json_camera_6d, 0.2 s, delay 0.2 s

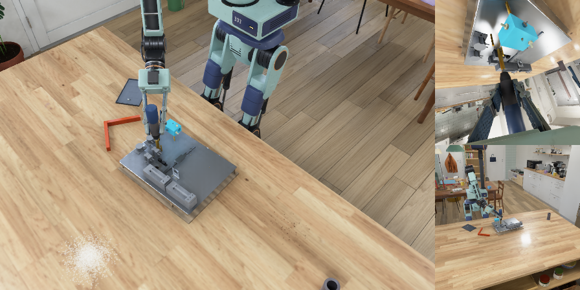R -193 -54 1173, 3 98 -21, 100 -3 2, 29. Base. Camera 1765, 0 -66 -75
{"arm": {"position": [-0.193, -0.054, 1.173], "rotation": [-0.015, 0.208, 0.978, 0.999, -0.027, 0.021], "gripper": 0.029}, "base": [0.000, 0.000, 0.000]}

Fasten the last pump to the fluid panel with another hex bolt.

{"arm": {"position": [-0.193, -0.055, 1.172], "rotation": [-0.015, 0.197, 0.980, 0.999, -0.027, 0.021], "gripper": 0.000}, "base": [0.000, 0.000, 0.000]}
